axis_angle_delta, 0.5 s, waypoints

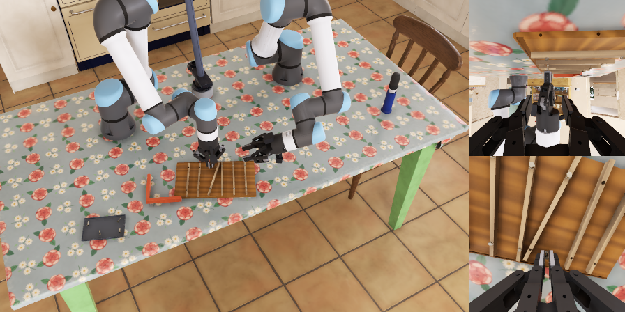R 452 -153 804, 1 0 -100, -18 -98 0, 6. L 512 -17 853, -39 -84 -37, 90 -43 1, 48. Camera 1603 -565 2151, -62 28 -73, 42 91 -1

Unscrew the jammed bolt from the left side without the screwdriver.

right position: 0.0 0.0 0.0; gripper: 2.1
left position: 0.0 0.0 0.0; rotation: -0.47 0.40 -0.79 0.1
